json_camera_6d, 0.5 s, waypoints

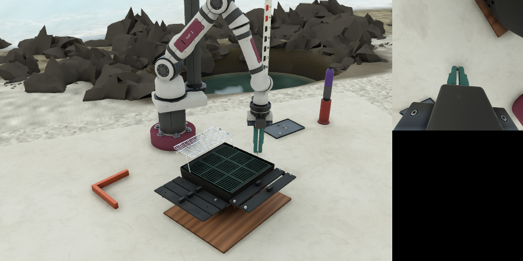R 212 63 1437, 2 88 47, -100 0 4, 5. Camera 773, -3 -88 -47
{"arm": {"position": [0.212, 0.063, 1.437], "rotation": [-0.037, 0.474, -0.880, -0.999, 0.000, 0.042], "gripper": 0.005}}

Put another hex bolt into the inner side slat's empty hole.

{"arm": {"position": [0.177, 0.018, 1.344], "rotation": [0.511, 0.450, -0.733, -0.859, 0.227, -0.459], "gripper": 0.005}}
